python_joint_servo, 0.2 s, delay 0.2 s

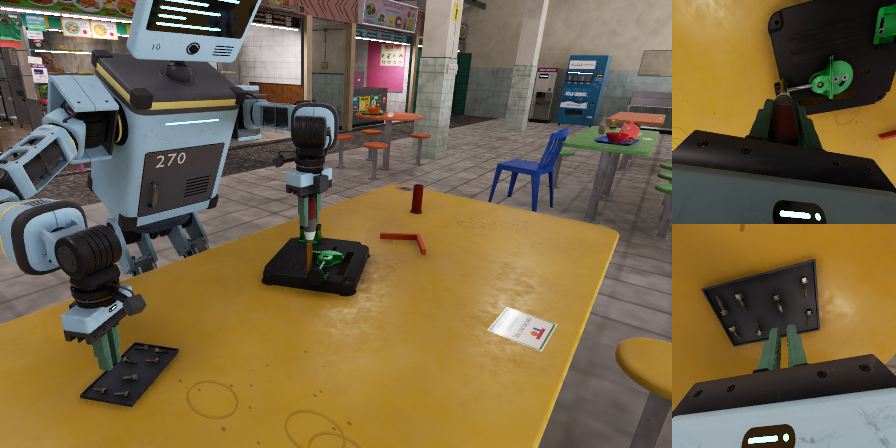R joints 84 54 -61 73 -108 86 -15, 553 -461 42, 0 0 -100, 48 -88 0, 11. L joints 117 4 -89 59 91 -91 55, 597 12 190, 0 0 -100, 0 100 0, 30. Torso joints 412. Base. Camera 1229 -688 529, -58 74 -35, 78 63 3
right.servo_j([1.461, 0.950, -1.070, 1.267, -1.883, 1.506, -0.256])
right.gripper.move(0.011)
left.servo_j([2.048, 0.072, -1.560, 1.028, 1.583, -1.594, 0.962])
left.gripper.move(0.030)
torso.move(0.412)
base.move(0.000, 0.000, 0.000)

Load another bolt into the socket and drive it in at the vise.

right.servo_j([1.471, 0.954, -1.067, 1.275, -1.880, 1.519, -0.252])
left.servo_j([2.052, 0.073, -1.556, 1.030, 1.586, -1.599, 0.962])
left.gripper.move(0.001)
